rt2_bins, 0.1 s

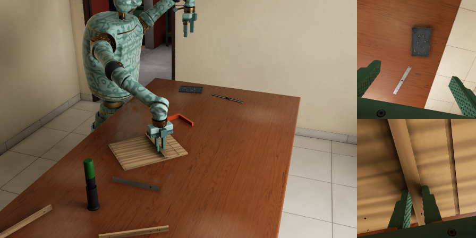R 556 -562 27, 1 0 -100, 70 72 0, 18. L 441 190 377, 0 0 -100, 0 100 0, 110. Base. Camera 1132 -1957 937, -30 84 -45, 94 33 1

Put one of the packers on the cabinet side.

0 128 128 128 128 128 128 255 128 128 128 128 128 128 0 128 128 128
